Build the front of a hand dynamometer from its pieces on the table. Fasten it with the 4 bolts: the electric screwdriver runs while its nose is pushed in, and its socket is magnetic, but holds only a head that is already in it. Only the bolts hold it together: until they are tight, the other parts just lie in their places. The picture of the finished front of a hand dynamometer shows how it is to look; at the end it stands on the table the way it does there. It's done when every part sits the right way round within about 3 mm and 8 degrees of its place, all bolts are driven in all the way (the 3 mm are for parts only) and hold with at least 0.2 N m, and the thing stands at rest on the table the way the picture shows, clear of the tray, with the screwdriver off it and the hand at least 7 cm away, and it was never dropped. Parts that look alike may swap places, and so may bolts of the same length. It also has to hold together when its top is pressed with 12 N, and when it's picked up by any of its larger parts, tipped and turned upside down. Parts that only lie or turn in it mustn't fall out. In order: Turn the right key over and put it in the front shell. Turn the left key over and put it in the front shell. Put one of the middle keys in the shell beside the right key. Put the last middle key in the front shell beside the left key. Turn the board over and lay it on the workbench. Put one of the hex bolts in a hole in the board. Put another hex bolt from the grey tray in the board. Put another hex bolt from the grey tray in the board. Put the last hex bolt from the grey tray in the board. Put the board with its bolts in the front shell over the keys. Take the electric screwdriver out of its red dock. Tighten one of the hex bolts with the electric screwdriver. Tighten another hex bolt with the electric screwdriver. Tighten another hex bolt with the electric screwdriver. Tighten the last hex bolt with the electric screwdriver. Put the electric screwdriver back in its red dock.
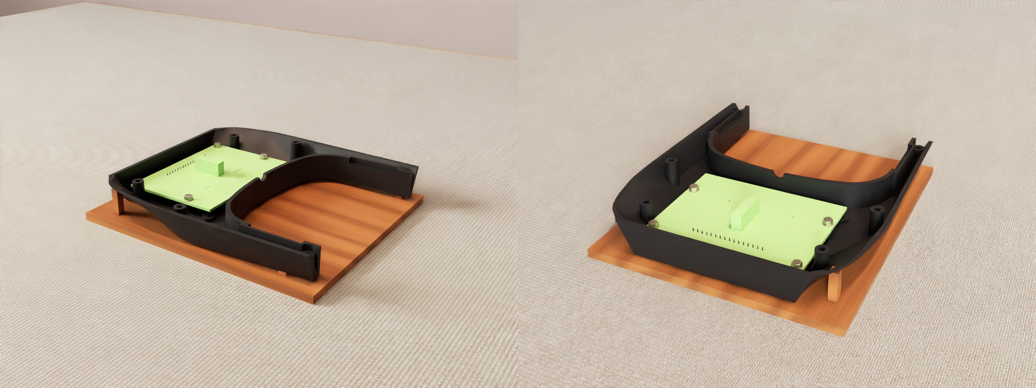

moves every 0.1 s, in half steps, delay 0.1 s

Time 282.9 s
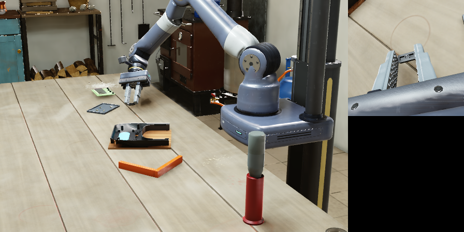C518 R461650726487559420403510522026e513549742

R501516444483486527500
R503510462490492517500
R503504480496496509500
R502502494498498503500
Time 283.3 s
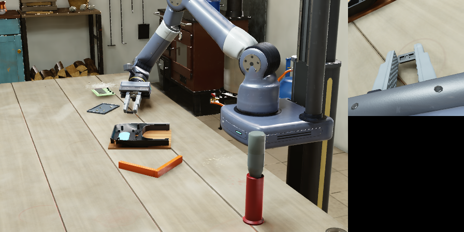C518 R461652719486552416401500516026e510552742

hold
hold
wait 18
R500502500
R500506500
